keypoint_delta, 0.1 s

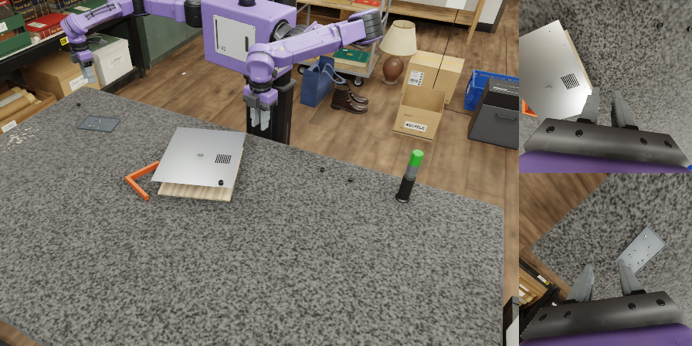R -683 766 1481, 1 100 0, 64 0 -77, 44. L 11 687 1040, 0 100 0, 80 0 -59, 25. Base. Camera 919, 1 65 76, 100 -1 0

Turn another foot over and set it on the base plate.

R441529515503499503494500497 L500500500 B500500500
